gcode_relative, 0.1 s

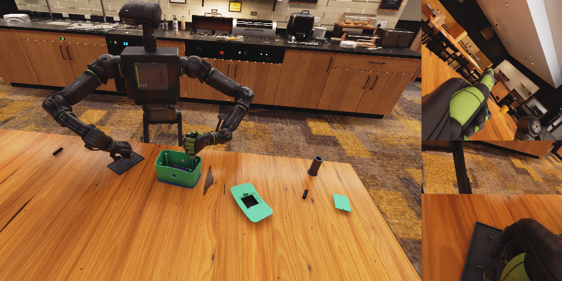R 383 -148 26, -13 -15 -98, -57 82 -5, 3, tips 18 34 106, 18 60 108, 6 43 74, -10 40 66, -21 39 60. L 469 129 202, -20 -98 8, -97 18 -16, 0, tips 55 -100 78, 22 -40 75, 6 -35 72, -11 -32 70, -28 -43 77. Base. Camera 1233 146 748, -80 13 -59, 12 99 5

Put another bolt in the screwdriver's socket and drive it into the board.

T1 G91 G1 X0.0 Y0.0 Z0.0 A0.0 B0.0 C0.0 S2.1
